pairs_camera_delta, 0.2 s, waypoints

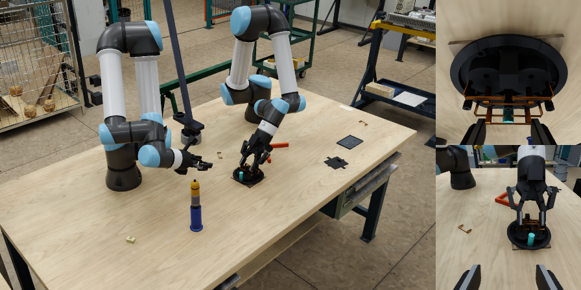R -59 65 1670, 64 9 76, 68 39 -62, 59. L 126 78 1781, -48 88 4, 67 40 -63, 49. Camera 1067, 0 -85 -52

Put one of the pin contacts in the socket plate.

R: rotation rx=+0.1 ry=+0.0 rz=-0.1 | L: position x=+0 y=+4 z=+3 rotation rx=-0.7 ry=+0.1 rz=-0.2 grip=-4
